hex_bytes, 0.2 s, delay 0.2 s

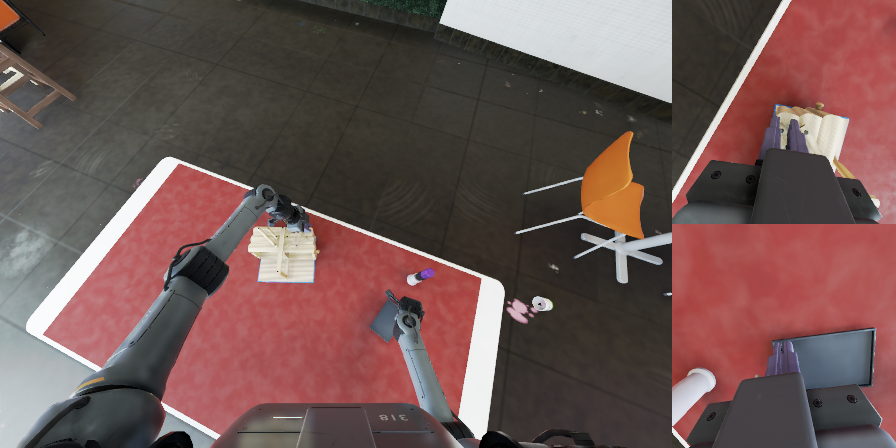R 286 1020 -13, 17 98 -10, -59 2 -81, 2. L -119 874 323, 32 95 0, 0 0 -100, 13. Base. Head 0 69. Camera 1050, 0 93 36, 100 0 0

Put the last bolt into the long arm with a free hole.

6B769D6B09C25F377EFED8CE8746F08848E187CDC2800800800800800
